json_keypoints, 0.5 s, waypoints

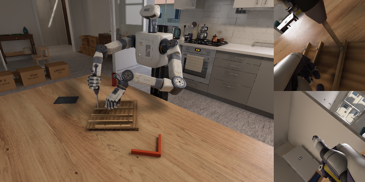R 669 176 232, -15 97 17, 95 10 30, 0, tips 67 94 80, 21 38 79, 5 37 78, -11 37 77, -29 45 75. L 629 210 41, 0 0 -100, -100 0 0, 3, tips 17 -34 106, 18 -60 108, 6 -43 75, -10 -40 66, -21 -39 59. Base. Camera 1118 904 564, -64 -64 -43, -71 70 1
{"right": {"points": [686.9, 59.1, 211.4, 659.3, 175.0, 228.5, 678.3, 176.9, 234.5], "thumb": [66.6, 94.1, 79.9], "index": [21.0, 37.9, 79.1], "middle": [4.8, 37.4, 78.3], "ring": [-10.9, 36.6, 76.9], "little": [-28.7, 44.9, 74.9]}, "left": {"points": [628.6, 209.8, 161.3, 617.2, 210.2, 41.3, 640.2, 210.2, 41.4], "thumb": [17.2, -33.9, 106.4], "index": [18.3, -60.3, 107.6], "middle": [6.2, -43.5, 74.6], "ring": [-10.1, -40.5, 65.9], "little": [-20.9, -39.3, 59.1]}, "base": [0.0, 0.0, 0.000]}

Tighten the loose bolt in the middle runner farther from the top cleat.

{"right": {"points": [686.6, 58.2, 207.6, 659.5, 173.9, 227.0, 678.7, 175.7, 232.6], "thumb": [65.2, 94.7, 80.8], "index": [21.2, 38.1, 75.1], "middle": [4.9, 38.4, 71.9], "ring": [-11.0, 37.5, 70.0], "little": [-28.7, 44.0, 73.0]}, "left": {"points": [629.5, 210.2, 160.5, 618.1, 210.6, 40.5, 641.0, 210.6, 40.5], "thumb": [17.2, -34.2, 105.9], "index": [18.3, -59.6, 107.1], "middle": [6.1, -43.8, 74.3], "little": [-21.6, -39.3, 58.7]}, "base": [0.0, -0.2, 0.000]}
